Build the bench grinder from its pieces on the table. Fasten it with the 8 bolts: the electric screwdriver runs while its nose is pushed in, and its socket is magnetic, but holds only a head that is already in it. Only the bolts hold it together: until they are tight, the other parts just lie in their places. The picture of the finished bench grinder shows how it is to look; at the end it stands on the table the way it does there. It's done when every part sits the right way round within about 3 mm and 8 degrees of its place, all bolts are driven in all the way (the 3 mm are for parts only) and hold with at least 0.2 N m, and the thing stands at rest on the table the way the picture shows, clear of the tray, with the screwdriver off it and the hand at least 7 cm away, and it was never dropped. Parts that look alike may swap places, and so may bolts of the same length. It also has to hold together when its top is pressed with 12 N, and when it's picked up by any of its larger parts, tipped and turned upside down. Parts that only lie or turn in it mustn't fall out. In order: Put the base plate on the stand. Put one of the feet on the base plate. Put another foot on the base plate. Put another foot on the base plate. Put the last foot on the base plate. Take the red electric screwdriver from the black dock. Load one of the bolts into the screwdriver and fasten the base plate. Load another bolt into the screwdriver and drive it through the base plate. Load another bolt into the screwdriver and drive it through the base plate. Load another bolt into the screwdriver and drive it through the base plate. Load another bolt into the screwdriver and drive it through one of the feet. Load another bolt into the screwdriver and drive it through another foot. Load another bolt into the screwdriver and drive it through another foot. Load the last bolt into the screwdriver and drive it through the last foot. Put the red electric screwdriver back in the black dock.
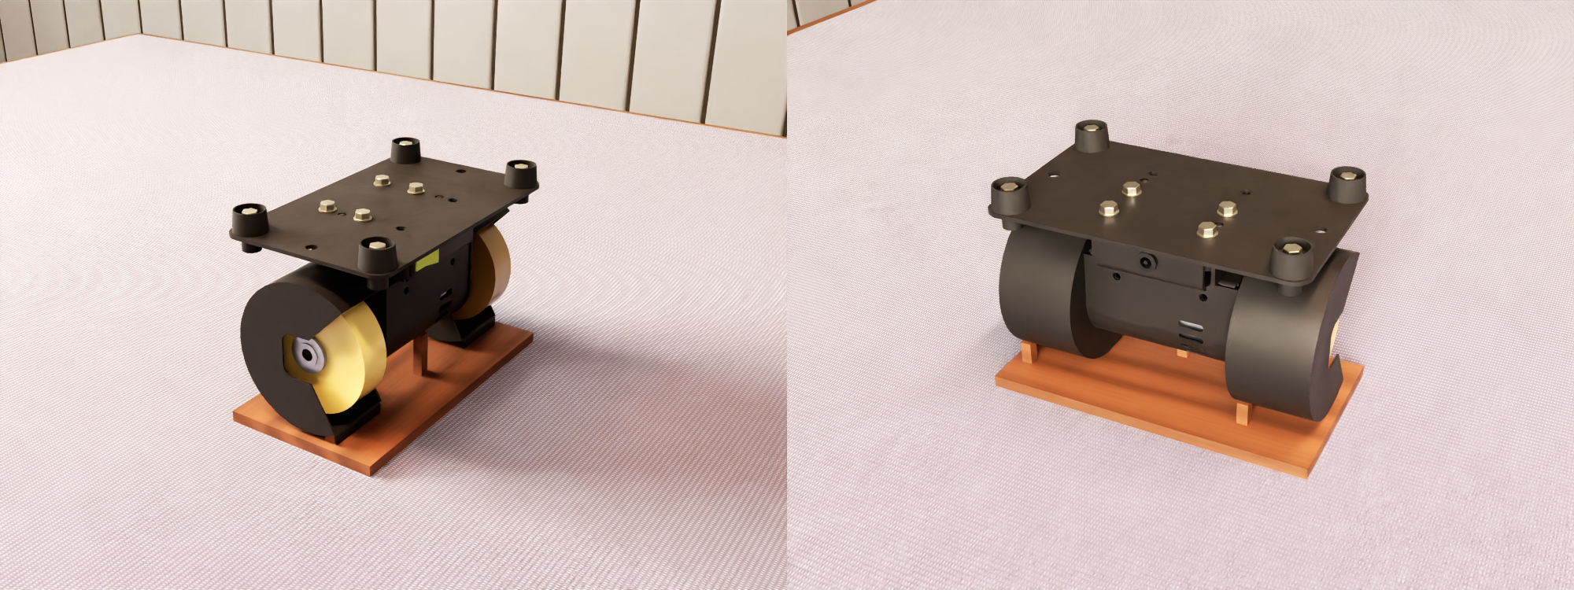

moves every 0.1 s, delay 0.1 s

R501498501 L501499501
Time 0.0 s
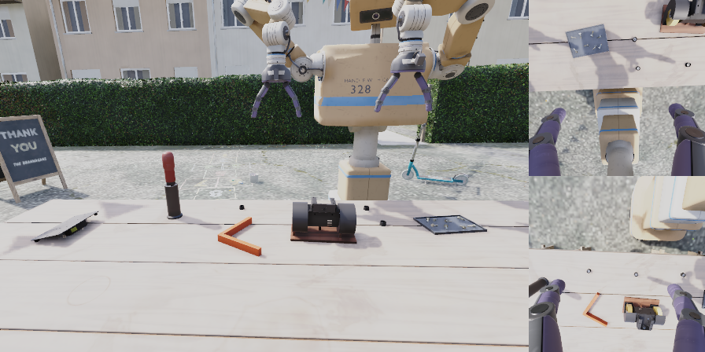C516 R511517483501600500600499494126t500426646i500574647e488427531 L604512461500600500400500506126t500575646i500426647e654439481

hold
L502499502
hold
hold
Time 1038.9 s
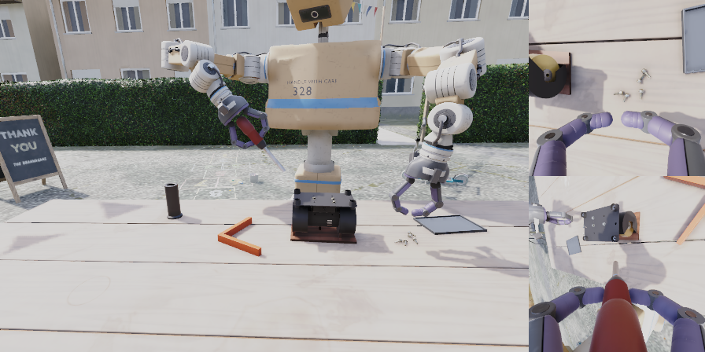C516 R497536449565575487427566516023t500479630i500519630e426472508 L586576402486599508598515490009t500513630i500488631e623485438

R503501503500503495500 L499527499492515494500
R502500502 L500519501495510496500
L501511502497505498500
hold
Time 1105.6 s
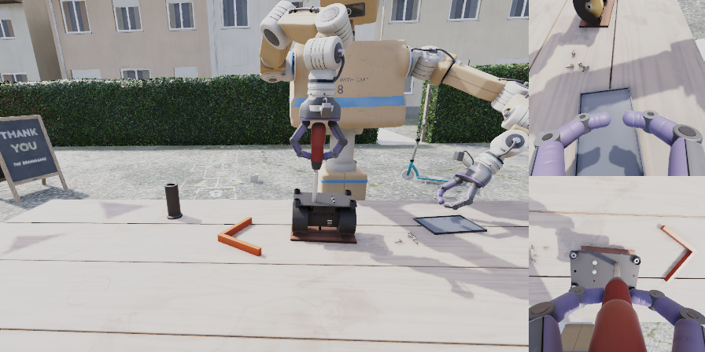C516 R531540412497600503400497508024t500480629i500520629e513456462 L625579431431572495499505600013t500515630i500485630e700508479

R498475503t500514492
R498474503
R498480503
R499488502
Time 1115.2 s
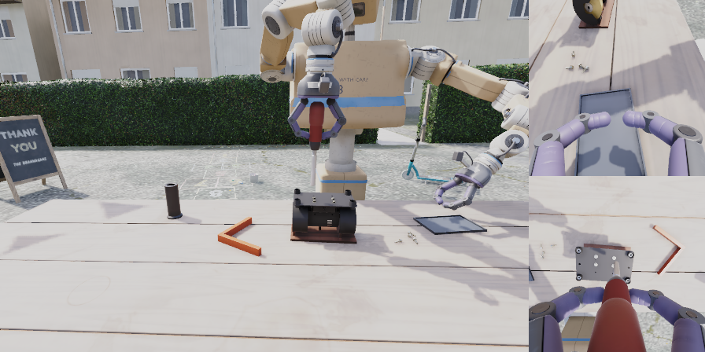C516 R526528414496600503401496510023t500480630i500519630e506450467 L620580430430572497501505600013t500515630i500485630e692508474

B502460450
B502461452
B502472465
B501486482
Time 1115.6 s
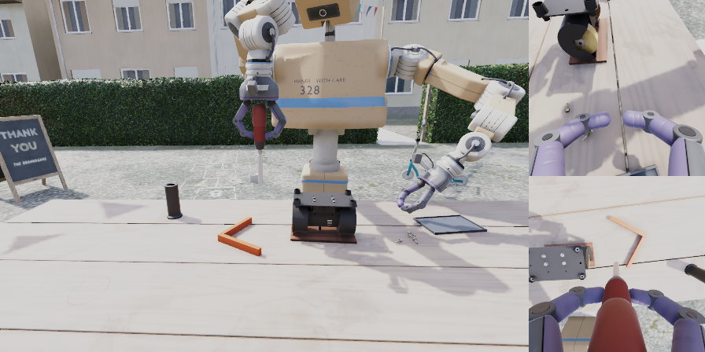C516 R490529424498600503403497524023t500480630i500519630e483450478 L586579427431573507515505599013t500515630i500485630e668508460

hold
hold
hold
hold
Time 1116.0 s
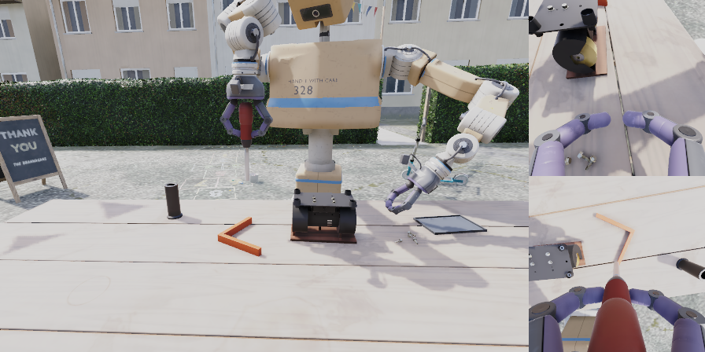C516 R489528425497600503403497526023t500480630i500519630e482450479 L585579426431572508517505598013t500515630i500485630e666508460

hold
hold
hold
hold
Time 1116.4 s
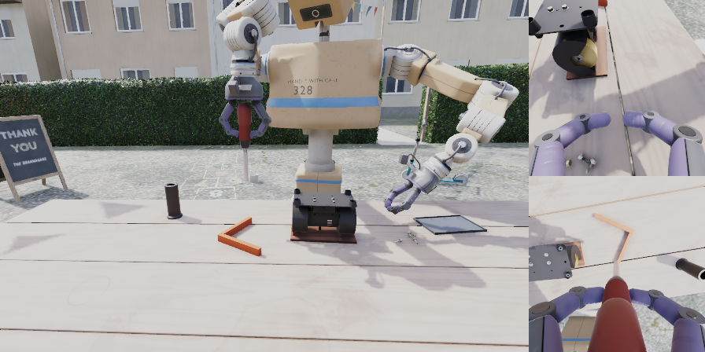C516 R488529425498600503403497526023t500480630i500519630e482450478 L584579426431572508517505598013t500515630i500485630e666508460

hold
hold
hold
hold
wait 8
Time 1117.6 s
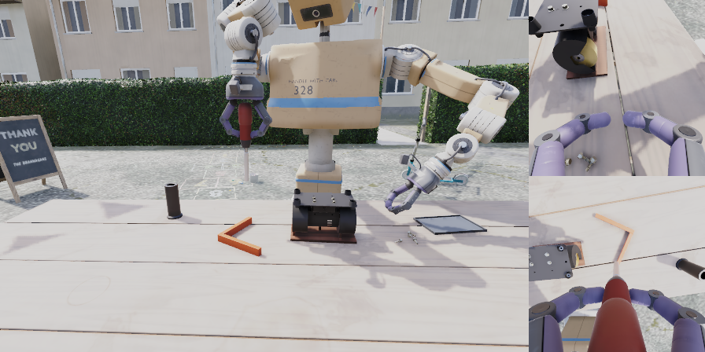C516 R488529425498600503403497526023t500480630i500519630e482450478 L584579426431572508517505598013t500515630i500485630e667508460

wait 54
R499499505499500498500 L499498500499503500500i500501500
R499499508499500496500 L499498499497507500500i500500501
R499499512498500492500 L499497497494514499500t500498499i500503499
R500500516497500489500 L499498494491521499500t500495498i500507497
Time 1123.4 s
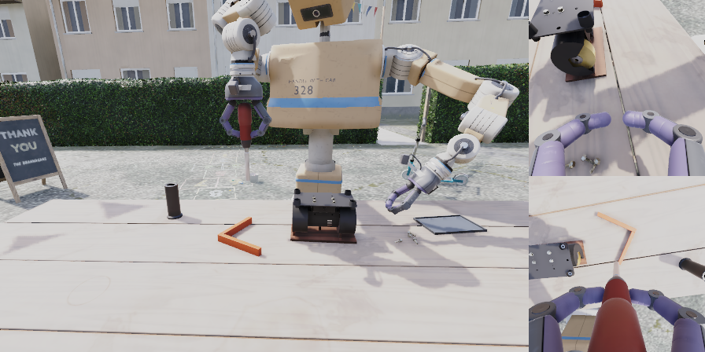C516 R488529427504600502403503526023t500480630i500519630e473449480 L584579425433573512528510596012t500515630i500486631e664507457

R500501520497500486500 L497499492489527498500t500493496i500510494
R501501523496500483500 L497499490488530498500t500494497i500509495
R502501524496500482500 L498497489487531498500t500503502i500496503
R503501524496500482500 L498496490486532498500
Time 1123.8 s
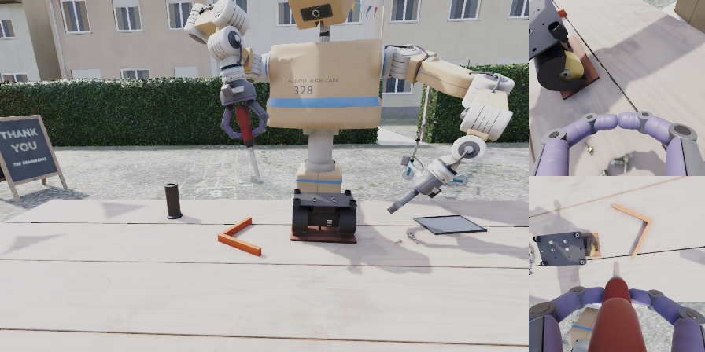C516 R490530436526596495407526525023t500480630i500519630e450452490 L583579421442577527565524572000t500509627i500494627e649502447

R505502524496500482500 L498497490486532498500
R505503522496500482500 L498498491487531497500
R506505520496500481500 L498498491487532497500i500499500
R507507519496500482500 L498498491486532498500e452484493
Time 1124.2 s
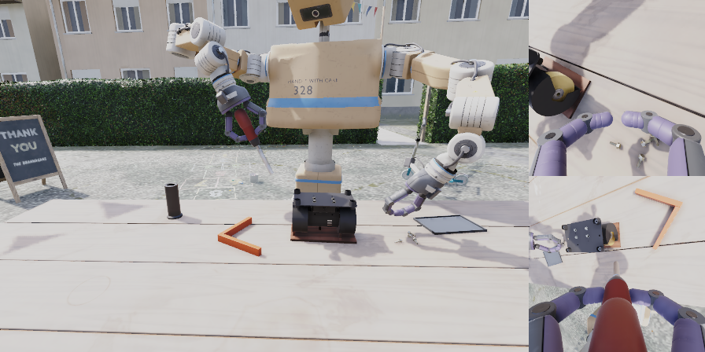C516 R493532444550586488417552522023t500480630i500519630e432462502 L583579417459584535590533527009t500513630i500488631e628494440

R507508516496499484500 L499498491486532498500
R508507512497499486500 L500498492486532498500
R507505507498500491500 L499499493487531498500
R505503504499500494500 L498500494487532498500
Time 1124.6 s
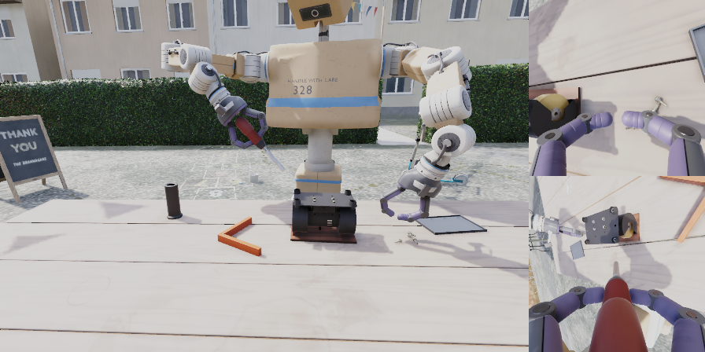C516 R496535449566574484429568519023t500480630i500519630e425471510 L582579412477592533592532476009t500514630i500488631e615489439

R503501503 L499500494486532498500
L499500494486531498500
L499501494487530498500e491496501
L500502494487531498500e494500501
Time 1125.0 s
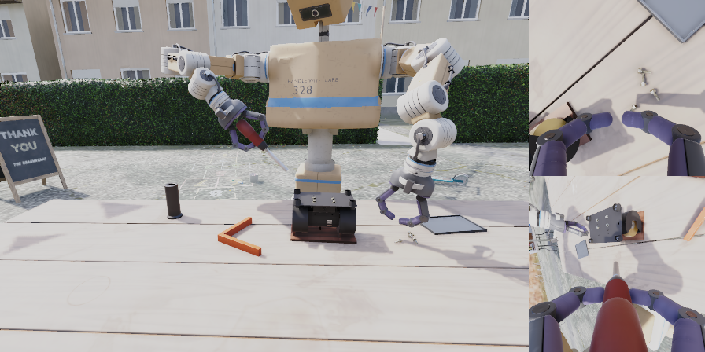C516 R497536450568572484431570519023t500480630i500519630e425473511 L582580408492598521569520431009t500514630i500488631e610485439

L500503495487531499500
L500505496487530499500e503499500
L500508498490524499500
L500508499492517499500
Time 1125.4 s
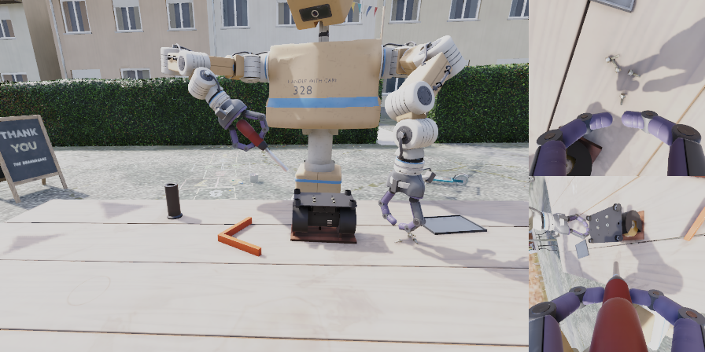C516 R497536449568572484431570519023t500480630i500519630e425473511 L581583405499600505533505406009t500514630i500488631e612484439

L500507500495511499500
L501505500498505500500
hold
hold
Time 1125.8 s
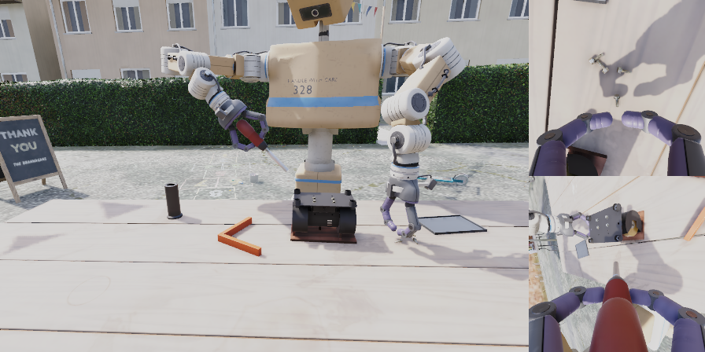C516 R497536449568572484431570519023t500480630i500519630e425473511 L581586405500600500523500403009t500514630i500488631e612485439

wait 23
Ri500478487
hold
hold
hold
hold
L502500502
L502504502e499510501
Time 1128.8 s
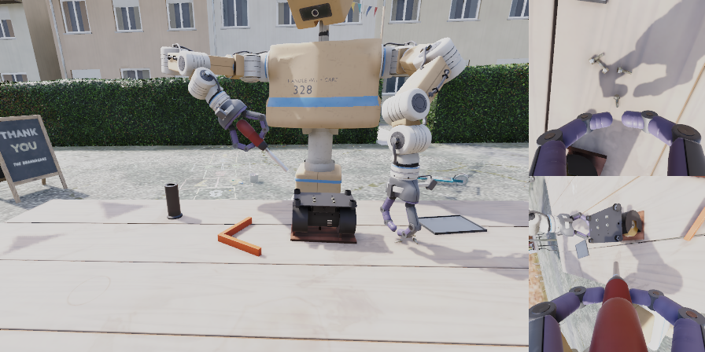C516 R497536449568572484431570519023t500480630i500519630e425473511 L581586405500600500523500403009t500514630i500488631e612485439

L502508503
L502509502
L502508502499501500500
L502507502
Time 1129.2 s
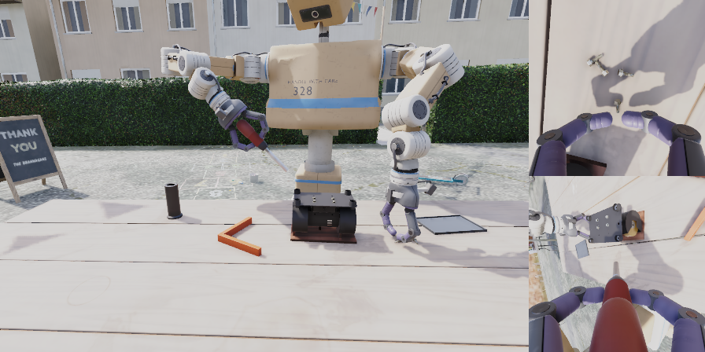C516 R497536449568572484431570519023t500480630i500519630e425473511 L582590405500600500523500403009t500514630i500488631e612489440

L501506501
L500505501
L501505501
L501506501
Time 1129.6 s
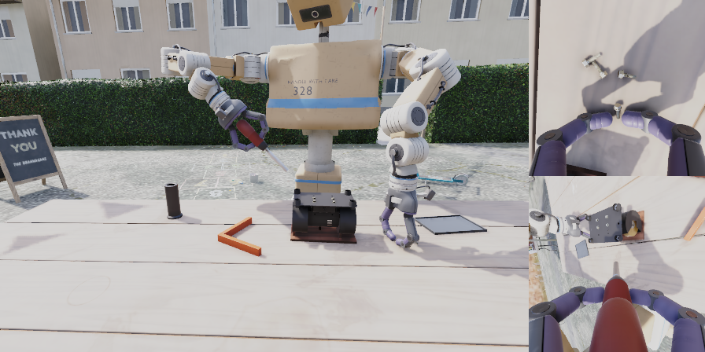C516 R497536450568572484431570519023t500480630i500519630e425473511 L581593405500600500522500403009t500513630i500488630e611491440

L501507502
L501509502
L501511502t500498500i500503500
Lt500494498i500511496
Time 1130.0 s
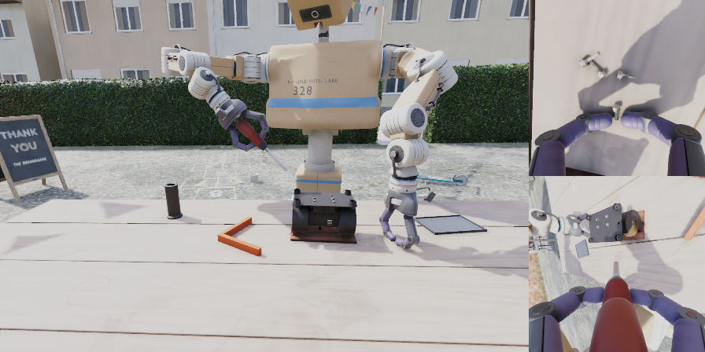C516 R497536450568572484431570519023t500480630i500519630e425473510 L581594405500600499523499403007t500512627i500488627e610492441

Lt500490496i500517492
Lt500490496i500516492
Lt500492498i500514494
hold
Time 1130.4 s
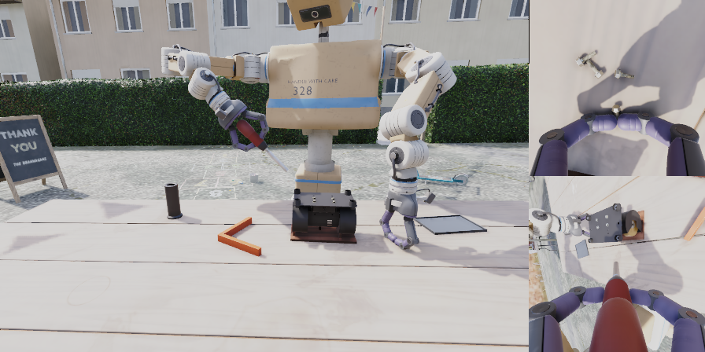C516 R497536450568572484431570519023t500480630i500519630e425473510 L581594404500600499522499403000t500509625i500493625e609493441

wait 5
L502505504
L503502504
L503499503i500514493
L503496503t500491496
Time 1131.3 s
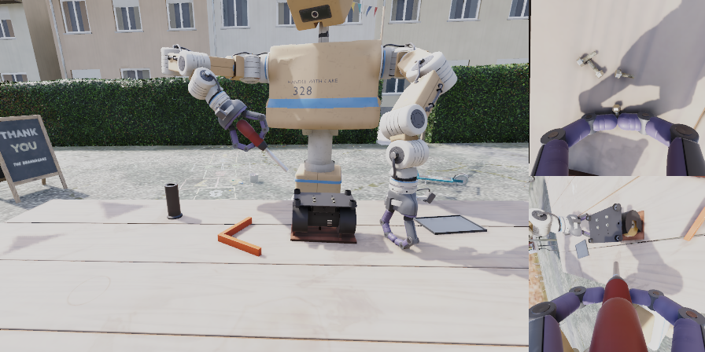C516 R497536449568572484431570519023t500480630i500519630e425473511 L581594404500600499522499403000t500509626i500493626e610492440

L503494503i500514491
L502490502t500488494i500517489
L501482502i500518488
L500479502
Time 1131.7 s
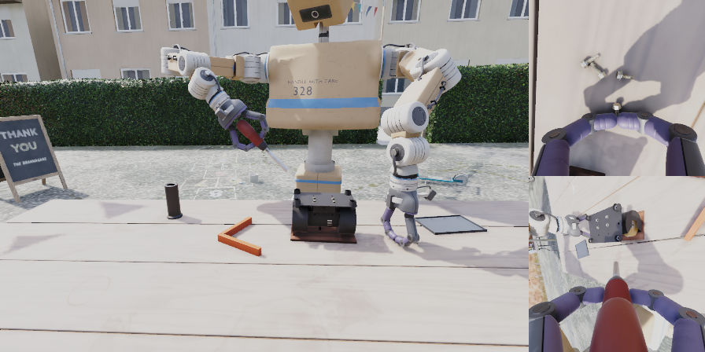C516 R497536449568572484431570519023t500480630i500519630e425473511 L582591405500600499522499403000t500508628i500493628e612489439

L501487502
Lt500489492i500519486
hold
L501498501
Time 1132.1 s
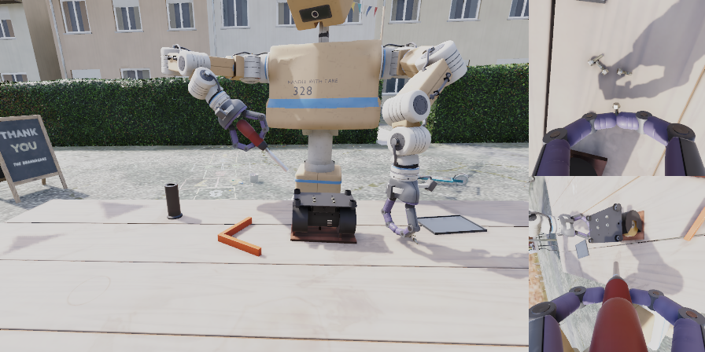C516 R497536449568572484431570519023t500480630i500519630e425473511 L582587405500600499522499403000t500507628i500493629e613486439

Li500518486
hold
hold
hold
hold
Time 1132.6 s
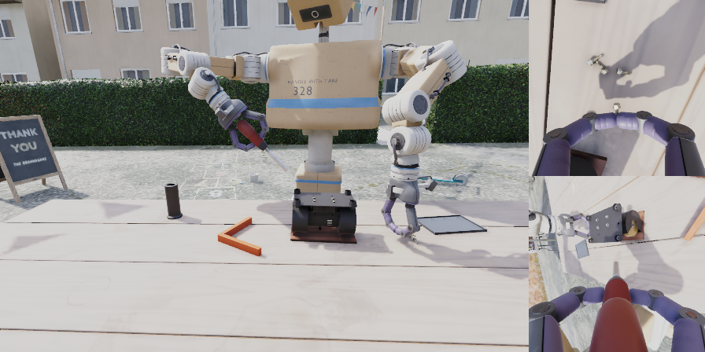C516 R497536449568572484431570519023t500480630i500519630e425473511 L581587405500600500522499403000t500507628i500494629e613486439

Lt500489493i500517488
Lt500491495i500514491
Lt500494497i500510494
Lt500497498i500507496
Lt500499500i500504498
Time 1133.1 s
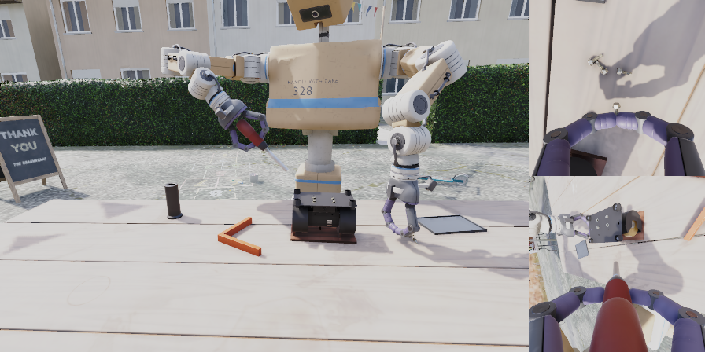C516 R497536449568572484431570519023t500480630i500519630e425473511 L581587405500600500522499403000t500507628i500494629e613486439

hold
hold
Lt500498499
Lt500497498i500506496
